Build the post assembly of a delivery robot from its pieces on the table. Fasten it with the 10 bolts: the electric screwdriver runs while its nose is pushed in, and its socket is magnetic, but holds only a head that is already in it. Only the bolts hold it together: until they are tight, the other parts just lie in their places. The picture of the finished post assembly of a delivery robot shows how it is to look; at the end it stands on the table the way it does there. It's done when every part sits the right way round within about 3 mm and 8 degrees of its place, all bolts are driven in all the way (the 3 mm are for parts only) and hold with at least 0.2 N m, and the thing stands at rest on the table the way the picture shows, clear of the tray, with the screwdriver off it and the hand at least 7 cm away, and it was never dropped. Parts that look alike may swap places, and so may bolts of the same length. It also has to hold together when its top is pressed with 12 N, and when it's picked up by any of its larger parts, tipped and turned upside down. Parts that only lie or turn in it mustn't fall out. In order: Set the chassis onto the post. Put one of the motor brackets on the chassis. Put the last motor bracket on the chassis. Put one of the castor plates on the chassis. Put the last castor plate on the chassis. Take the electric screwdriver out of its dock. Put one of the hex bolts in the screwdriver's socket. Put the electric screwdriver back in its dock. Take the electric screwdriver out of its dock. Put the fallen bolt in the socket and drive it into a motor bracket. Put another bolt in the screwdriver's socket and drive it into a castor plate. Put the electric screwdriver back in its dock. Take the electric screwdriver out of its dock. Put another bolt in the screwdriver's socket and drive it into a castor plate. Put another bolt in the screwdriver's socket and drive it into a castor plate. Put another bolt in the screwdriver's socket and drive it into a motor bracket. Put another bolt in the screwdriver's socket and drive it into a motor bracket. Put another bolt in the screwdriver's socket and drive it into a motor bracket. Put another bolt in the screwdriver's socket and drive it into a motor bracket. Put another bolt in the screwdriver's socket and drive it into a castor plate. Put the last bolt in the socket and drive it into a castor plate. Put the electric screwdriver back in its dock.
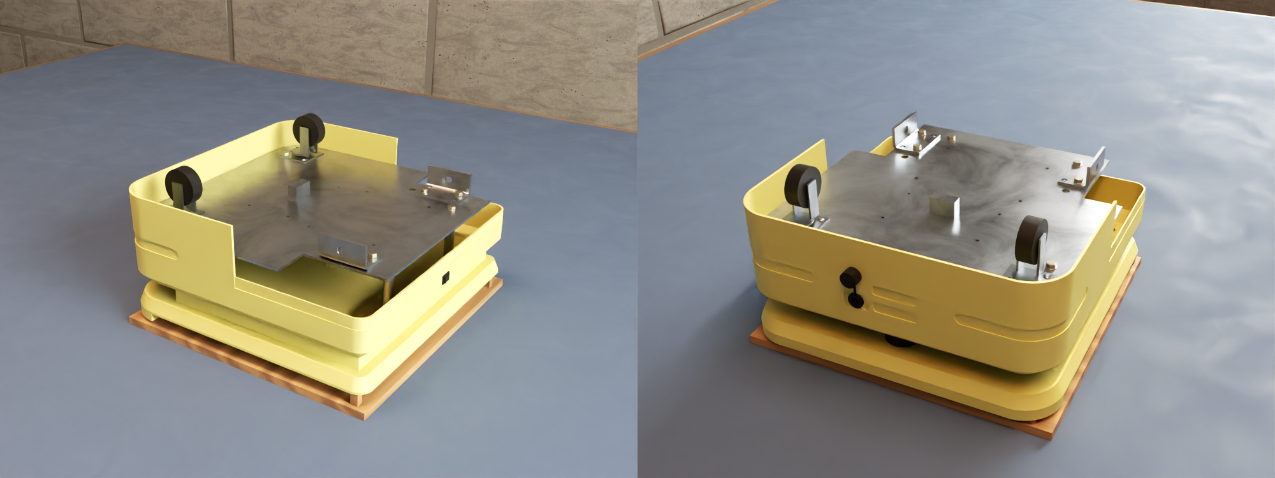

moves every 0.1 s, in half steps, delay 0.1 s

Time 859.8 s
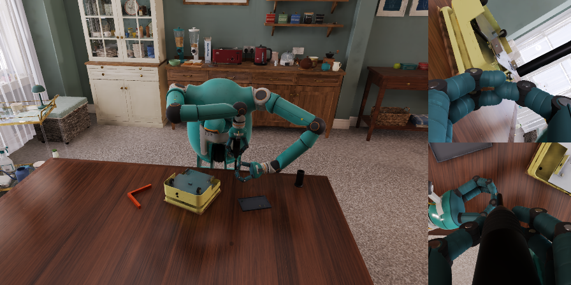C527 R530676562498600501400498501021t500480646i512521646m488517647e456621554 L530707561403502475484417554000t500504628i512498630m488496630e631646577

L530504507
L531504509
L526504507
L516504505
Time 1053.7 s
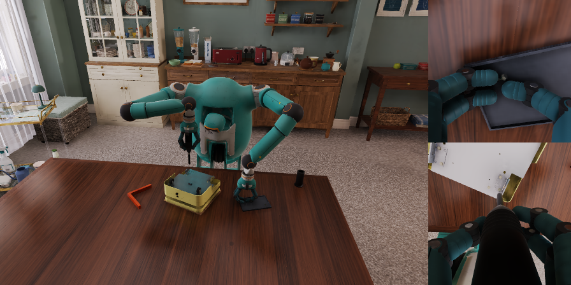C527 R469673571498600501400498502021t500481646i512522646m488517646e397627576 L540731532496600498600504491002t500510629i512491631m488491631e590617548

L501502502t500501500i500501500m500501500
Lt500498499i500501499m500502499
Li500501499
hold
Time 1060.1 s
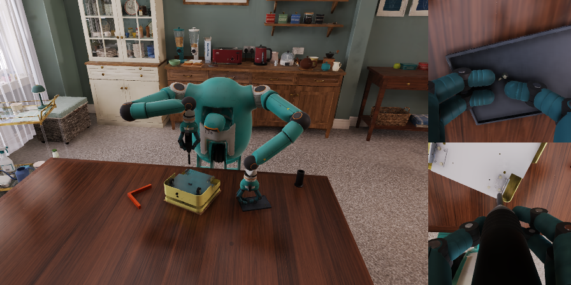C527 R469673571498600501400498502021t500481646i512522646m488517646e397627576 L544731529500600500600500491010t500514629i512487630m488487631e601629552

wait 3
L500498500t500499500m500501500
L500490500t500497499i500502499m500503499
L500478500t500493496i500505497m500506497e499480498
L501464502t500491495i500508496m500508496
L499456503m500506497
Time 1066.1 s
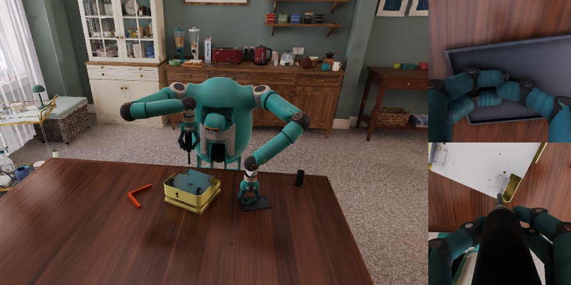C527 R469673571498600501400498502021t500481646i512522646m488517646e397627576 L545731529500600500600500502000t500506629i512496630m488496630e601630552

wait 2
Le539586532
L500500500i500502499m500502499
L508498498499498498500t500498499
L502494499
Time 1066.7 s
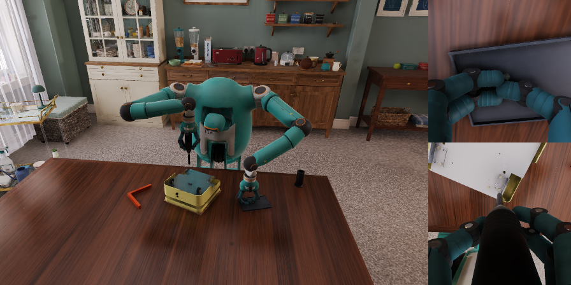C527 R469674571498600501400498502021t500481646i512522646m488517646e397627576 L544731529500600501600500502000t500505629i512496630m488496630e606640556

L498488501
L500480500
L500472500
L500470500
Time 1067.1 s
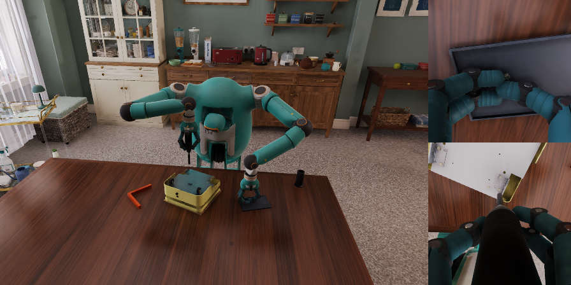C527 R469673571498600501400498502021t500481646i512522646m488517646e397627575 L544729529500600500600500502000t500505629i512496630m488496630e607639556

L500478500
L500486500
hold
hold
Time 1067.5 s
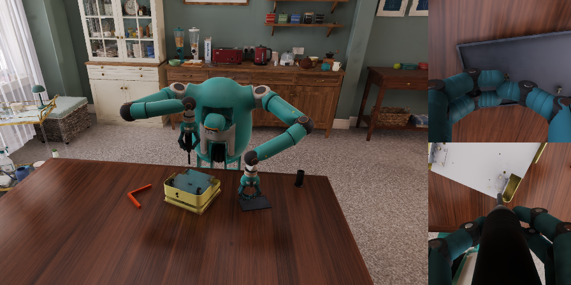C527 R469673571498600501400498502021t500481646i512522646m488517646e397627576 L545724529500600500600500502000t500505629i512496630m488496630e608636556

hold
hold
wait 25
R504498498 L500490500
R510498497 L500476500
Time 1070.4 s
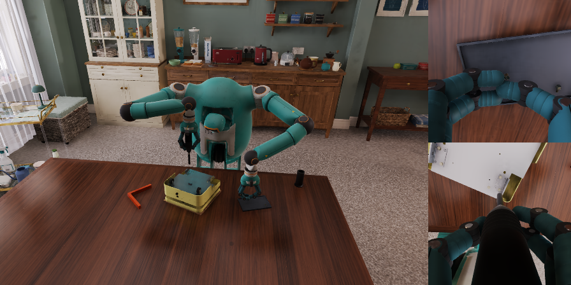C527 R469673571498600501400498502021t500481646i512522646m488517646e397627575 L545724529500600500600500502000t500505629i512496630m488496630e608636556

R521496494 L496458500500490504500
R531496491e528488479 L492448502500476513500
R539494489e534474474 L485458501499462521500
R547492487 L477480503498452528500
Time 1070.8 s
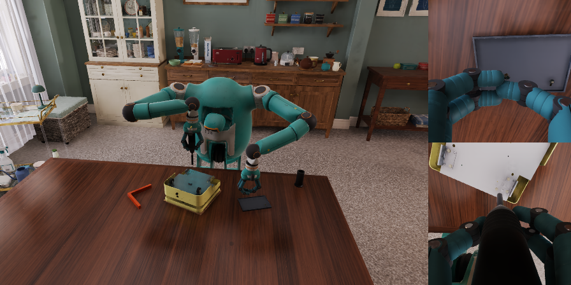C527 R474673569498600501400497502021t500481646i512522646m488517646e401627572 L543714529494600499599506515000t500505629i512496630m488496630e611632557

R552494487 L476492506502448530500
R554494488 L477484503504448534500
R554494495499500498500 L477482507507448535500
R553492502e551490476 L479486511509448536500e533506530
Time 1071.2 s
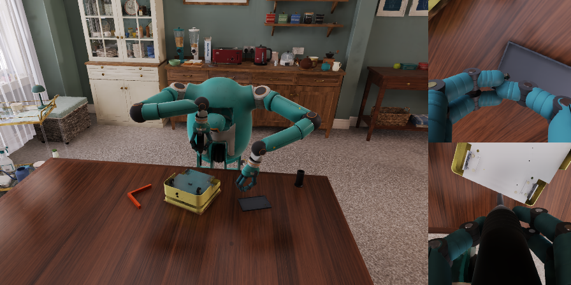C527 R486672567497600501400497502021t500481646i512522646m488517646e412624565 L537711530472596494581527551000t500505629i512496630m488496630e618633562

R553492502 L479490511514450536500
R555494499 L480496515516452537500
R554494495 L482502518519454537500
R551494494 L485502519521454536500
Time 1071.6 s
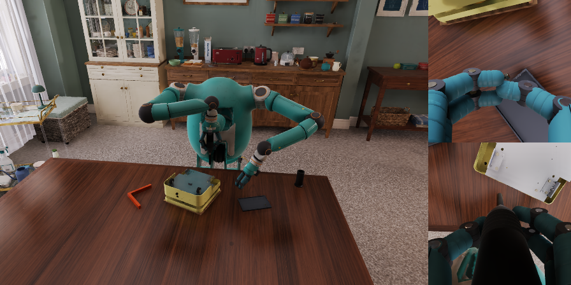C527 R498671567498600501400498501021t500481646i512522646m488517646e424623560 L532709533450586489547538580000t500505629i512496630m488496630e625636569

R551494494 L488502520524456537500
R553494493 L490502523526460538500
R555494494 L490502525529462539500
R555494494 L493504526532464540500
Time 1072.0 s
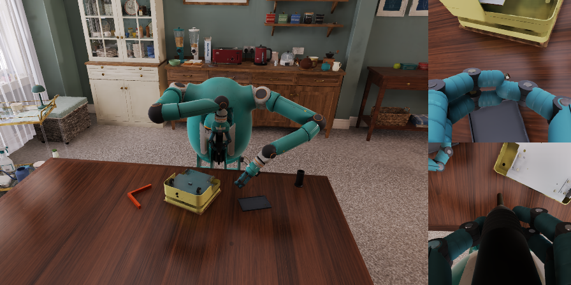C527 R510670565498600501400498502021t500481646i512522646m488517646e436622557 L528709537432572485508528596000t500505629i512496630m488496630e631642577

R554494492 L495504530534466541500
R553494493 L497502533536468540500t500498498i500502499
R553496493 L499504534539472541500t500497498m500502499
R552496496 L502506535539474541500i500503499m500503499
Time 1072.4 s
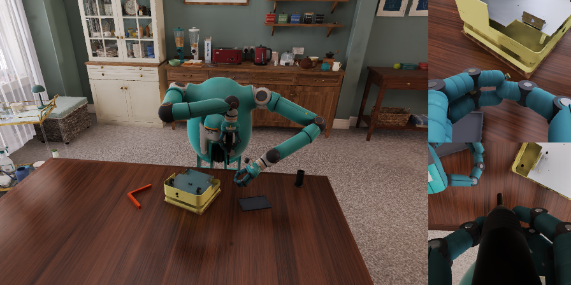C527 R522669564498600501400498501021t500481646i512522646m488517646e448621556 L527709544417553482478499598000t500505629i512496630m488496630e635648586

R539502498 L505508536539476541500t500496498
R528506497 L508510537542478542500i500504498m500503498
R514512497 L512510537544482542500m500503498
R505514497 L516508539544484542500t500496497
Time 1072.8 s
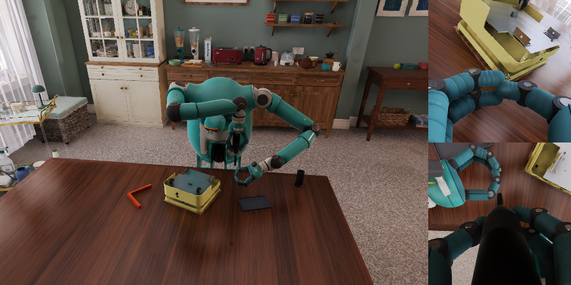C527 R530671563498600501400498502021t500481646i512522646m488517646e456620556 L528710552407531480468461586000t500505629i512497630m488497630e637664605

R502516499 L516502539544486542500t500495497
R500514500 L515496537544488542500m500504498e471552592
R500512500 L504490529539492536500i500504498e464552579
R500510500 L489486519532494528500e461546556
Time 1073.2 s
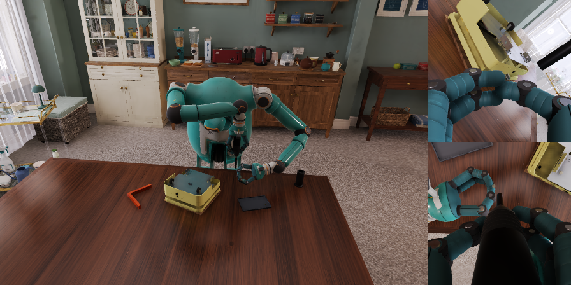C527 R530674563498600501400498502021t500481646i512522646m488517646e457622556 L532709560403508477478426564000t500504629i512497630m488497630e633677626

R498510501502500499500 L480490508520496517500
R500500500 L479490499t500495497
R500500500 L488496499501500502500
L496500500
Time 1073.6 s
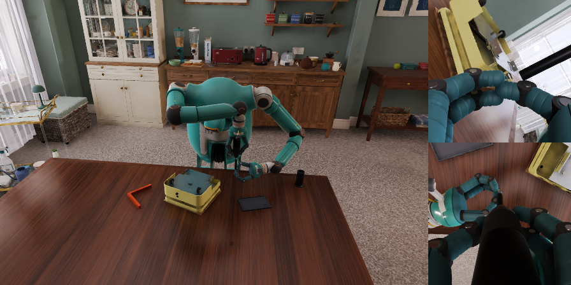C527 R530676563499600501400499502021t500481646i512522646m488517646e456624556 L528707561403501475486417554000t500504629i512497630m488497630e627684633

hold
hold
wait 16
L501498502
L503494505499500498500
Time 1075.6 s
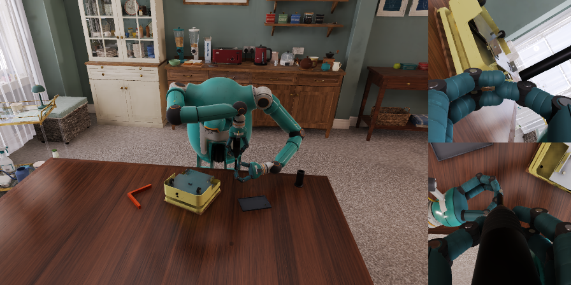C527 R530676563499600501400499501021t500481646i512522646m488517646e456624556 L528707561403501475486417554000t500504629i512497630m488497630e627684633

L504492507
L504492507
L502494504
L501496502
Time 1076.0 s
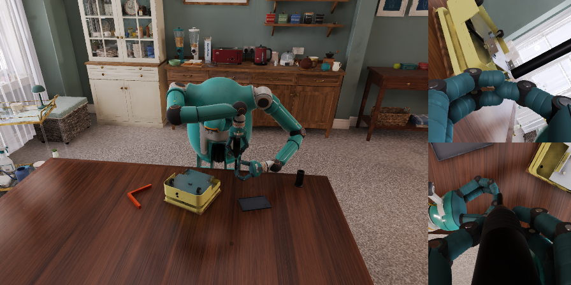C527 R530676563499600501400499501021t500481646i512522646m488517646e456624556 L528706562403501475485418555000t500504629i512497630m488497630e628683634

hold
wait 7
L500498500
L501496502
L503496501
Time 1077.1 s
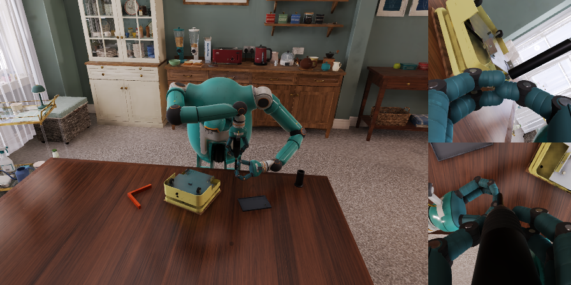C527 R530676563499600501400499501021t500481646i512522646m488517646e456624556 L529705563403501475485418555000t500504629i512497630m488497630e628682634

R498498501500482500500
R496498502500440500500 L500498500
R496498500500406500500
R496500500500396500500 Lt500496497
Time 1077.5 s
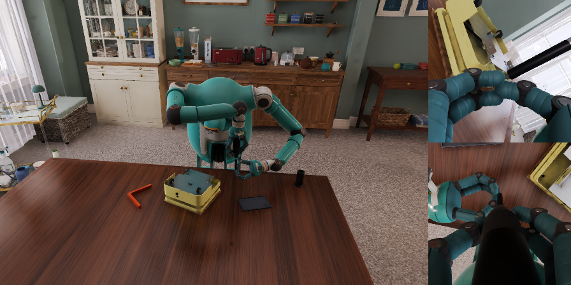C527 R530676563498600501404499471021t500481646i512522646m488517646e456624556 L529705563403501475485418555000t500504629i512497630m488497630e629682634

R497500499500430500500 L499498498
R500498500500510500500
R504498498500576500500
R504500498500604500500
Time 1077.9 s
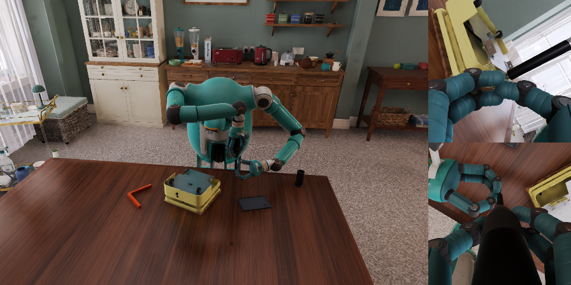C527 R529676563498600501409499460021t500481646i512522646m488517646e456623556 L529705562403501475485418555000t500504629i512497630m488497630e629682634

R504500498501610502500
R504500498501608502500
R504500498498608501500 L500498500
R502500499498606501500e498508501
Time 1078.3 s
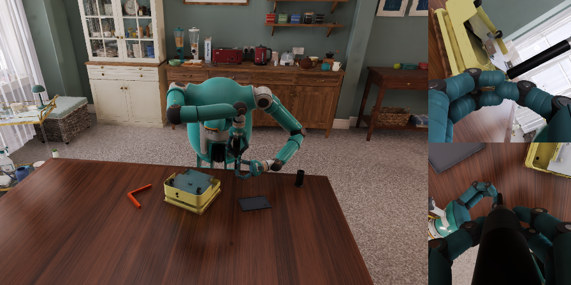C527 R530676562499600502405498531021t500481646i512522646m488517646e456623556 L529705562403501475485418555000t500504629i512497630m488497630e629682634

R499498498500570500500
R498500501500490500500
R499500503500424500500
R500498504500396500500 L500498500
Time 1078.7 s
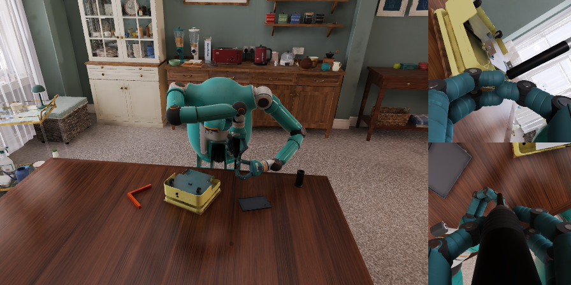C527 R530676562499600502414498551021t500481646i512522646m488517646e456624556 L529704562403501475485418555000t500504629i512497630m488497630e629682634

R497498504500392500500
R496500502500392500500
R496500500500392500500
R496500502500394500500
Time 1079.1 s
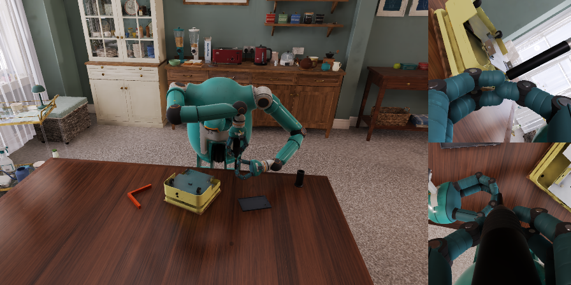C527 R530676563498600501404498472021t500481646i512522646m488517646e456623556 L529704562403501475485418555000t500504629i512497630m488497630e629682634

R496500502500430500500
R498500501500510500500 L501498502
R503500501500576500500
R504500500500602500500
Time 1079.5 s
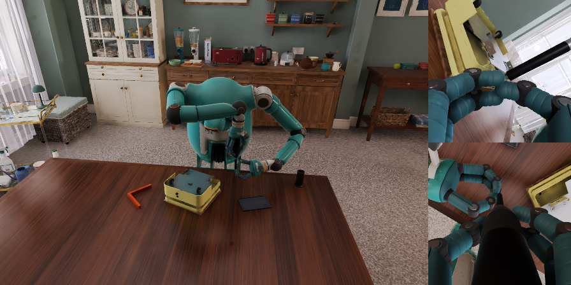C527 R529676563498600500413498451021t500481646i512522646m488517646e456623556 L529704562403501475485418555000t500504629i512497630m488497630e629682634

R504500498500592500500
R502500499500550500500
hold
R500498500501502502500
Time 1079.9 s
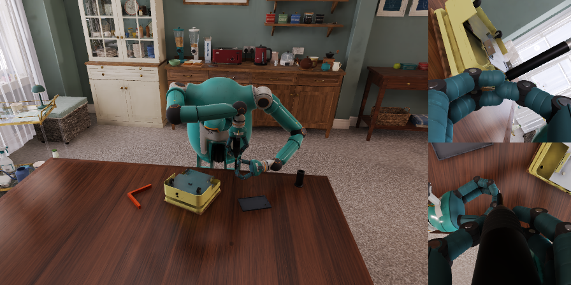C527 R530676563499600501400499501021t500481646i512522646m488517646e456623556 L529704563403501475485418555000t500504629i512497630m488497630e629682634

hold
L500500500
Li500503498m500503499
Lt500497498m500502499
Lt500498499i500502499
L500504500m500501499
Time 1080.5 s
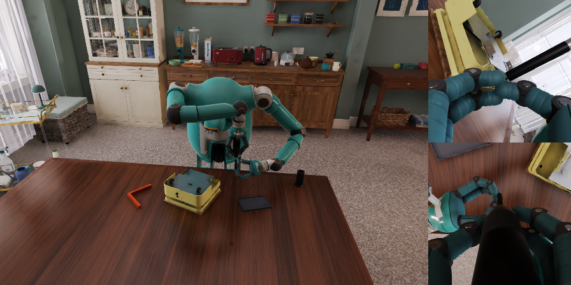C527 R530676563498600502400498501021t500481646i512522646m488517646e456623556 L529704563403501475485418555000t500504629i512497630m488497630e629682634

L500508500t500499499i500501499
L498516501
R500498500 L499518503
L501512502
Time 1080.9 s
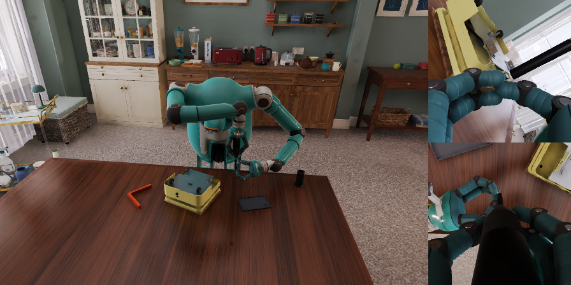C527 R530676563498600502400498501021t500481646i512522646m488517646e457623556 L528706563403501475485418555000t500505629i512497630m488496630e628683634

L500506500
hold
hold
hold
hold
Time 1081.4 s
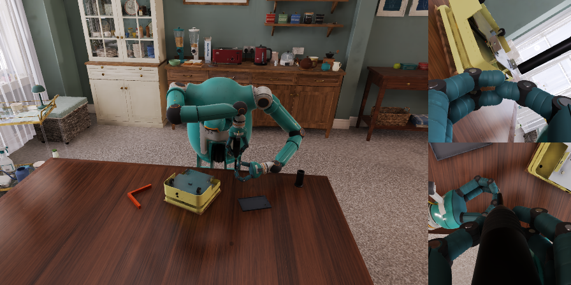C527 R530676563498600502400498501021t500481646i512522646m488517646e457623556 L528708563403501475485418555000t500505629i512497630m488496630e627684635

hold
L501500497t500496497i500503498m500503498
L501500493t500494496i500505497m500505497
L500498491
L498498492
Lt500495497
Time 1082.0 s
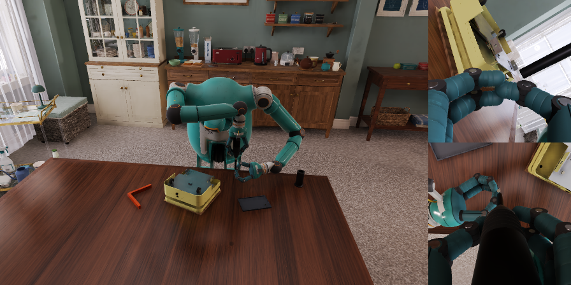C527 R530676563498600502400498501021t500481646i512522646m488517646e457623556 L529707561403501475485418555000t500504629i512497630m488497629e627684634

Li500504498
L500500500m500504499
Lt500496497
Lm500503499
Lt500497498i500503498m500502498
hold
hold
Lt500496497m500503498
hold
Li500504498
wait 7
L501498502
L502496504
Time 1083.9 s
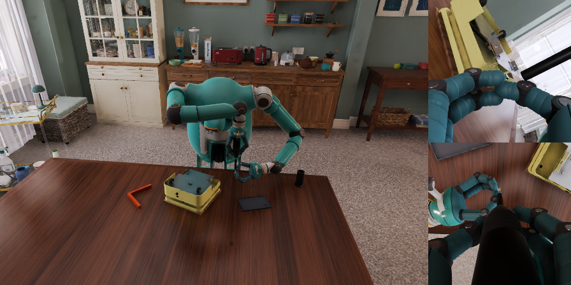C527 R530676563498600502400498501021t500481646i512522646m488517646e457623556 L528708561403501475485418555000t500504629i512497630m488497630e627684633

L500494504
L499490507
L500488509
L501492506
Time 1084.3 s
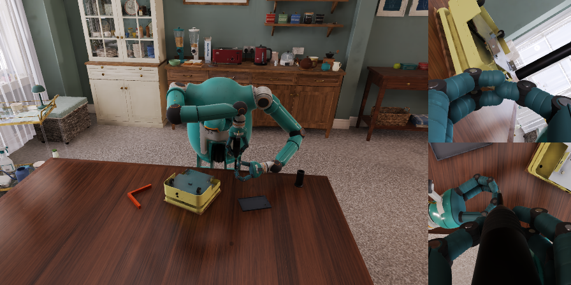C527 R530676563498600502400498501021t500481646i512522646m488517646e457623556 L528706562403501475485418555000t500504629i512497630m488497630e628683634

L499494503
hold
hold
hold
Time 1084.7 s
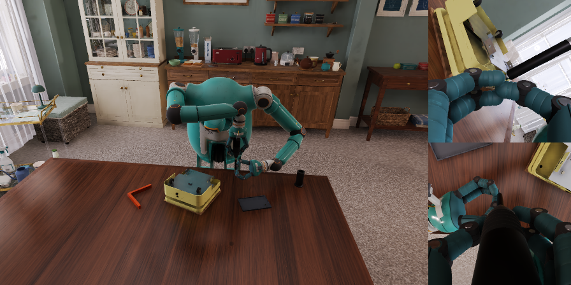C527 R530676563498600502400498501021t500481646i512522646m488517646e457623556 L528705563403501475485418555000t500504629i512497630m488497630e628682634

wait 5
L501498502
hold
L500496500
R500498500499514498500
R501498497500556500500 L499496498
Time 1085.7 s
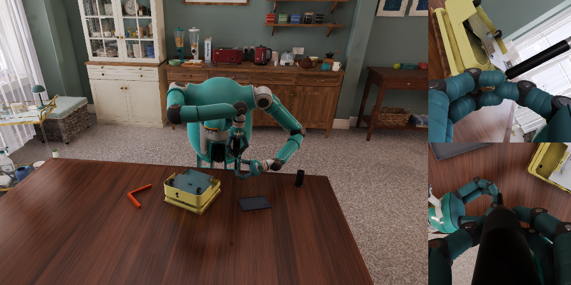C527 R530676563498600502400498503021t500481646i512522646m488517646e457623556 L528704563403501475485418555000t500504629i512497630m488497630e629682634

R503500496500592500500e500508500
R503500496500602500500 L500498500i500503498
R501500497500576500500
R499498498500500500500
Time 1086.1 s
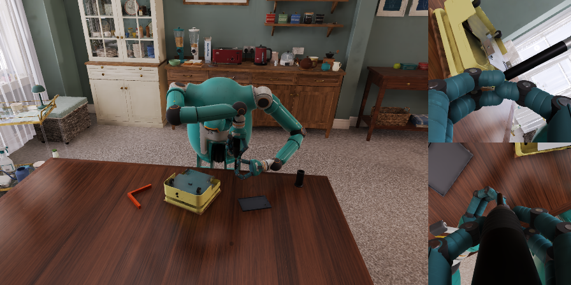C527 R530676562500600502421498562021t500481646i512522646m488517646e456624556 L528704563403501475485418555000t500504629i512497630m488497630e629682634

R498498501500430500500
R497498504498398501500
R497498504498390501500 L501498502
R496498502500390500500 Li500504498
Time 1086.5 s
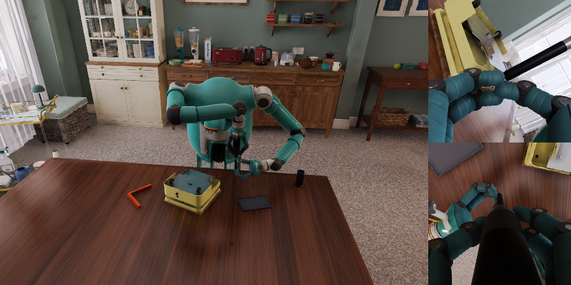C527 R530676563499600502401499515021t500481646i512522646m488517646e456624556 L528704563403501475485418555000t500504629i512496630m488497630e629682634

R495500503500392500500
R494500501498396501500
R497500499498422501500
R500500500500500500500
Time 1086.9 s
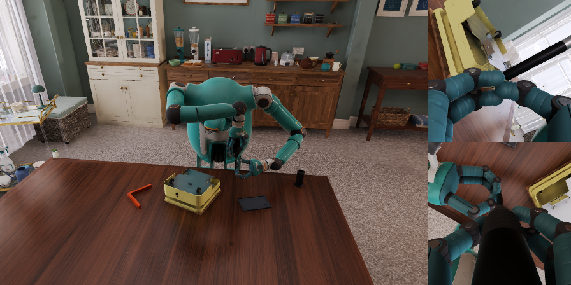C527 R529676563498600500420498441021t500481646i512522646m488516646e456623556 L528704563403501475485418555000t500504629i512496630m488497630e629682634

R504500500500570500500
R504498500500602500500 L500498500
R504498500498610501500e503506501
R504498498498610501500
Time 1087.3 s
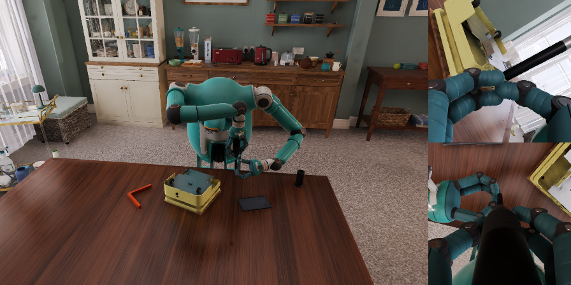C527 R530676563498600501401499488021t500481646i512522646m488517646e456623556 L529704563403501475485418555000t500504629i512496631m488497630e629682634

R503500496500608500500
R503500496500606500500
R501498497500578500500
R500498500500500500500 L500498500
